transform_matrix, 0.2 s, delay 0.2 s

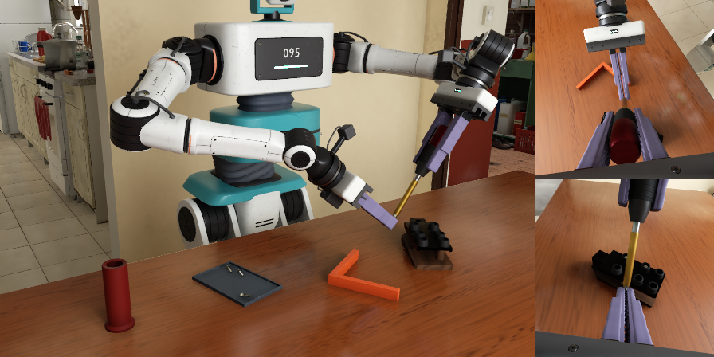R 492 -12 84, 20 74 -64, 96 -26 0, 3. L 513 67 198, -14 -51 -85, -97 26 0, 32. Base. Camera 1189 -802 480, -78 55 -29, 58 82 0
right matrix: 0.168 0.965 0.202 0.492 0.619 -0.263 0.740 -0.012 0.767 0.001 -0.641 0.084; gripper: 0.003
left matrix: -0.219 -0.966 -0.138 0.513 -0.821 0.259 -0.508 0.067 0.527 0.002 -0.850 0.198; gripper: 0.032
base: 0.000 0.000 0.000

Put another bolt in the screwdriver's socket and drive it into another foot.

right matrix: 0.164 0.965 0.203 0.491 0.617 -0.261 0.742 -0.011 0.770 0.004 -0.638 0.085; gripper: 0.000
left matrix: -0.220 -0.966 -0.133 0.510 -0.817 0.257 -0.516 0.069 0.532 -0.005 -0.847 0.197; gripper: 0.022
